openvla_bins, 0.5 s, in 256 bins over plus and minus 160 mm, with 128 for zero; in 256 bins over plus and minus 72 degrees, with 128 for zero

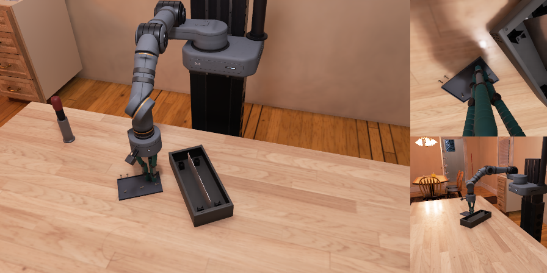R -188 140 1185, 1 76 64, 95 -22 24, 12. Base. Camera 886, -1 -77 -64

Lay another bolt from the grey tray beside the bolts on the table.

128 129 129 128 128 128 0 128 128 128
